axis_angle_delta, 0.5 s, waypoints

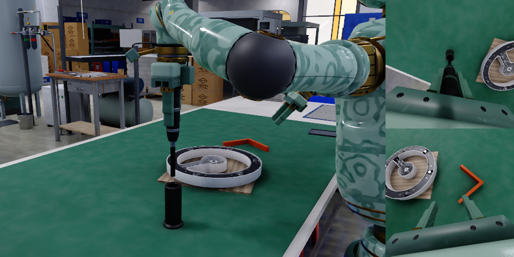R 489 -132 136, 45 45 -77, 71 -71 0, 60. L 343 491 254, 0 0 -100, 49 -87 0, 29. Base. Camera -213 941 417, 71 -66 -25, -67 -74 1

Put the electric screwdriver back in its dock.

right position: 0.0 0.0 0.0
left position: 0.0 -0.1 -2.2; gripper: 1.9
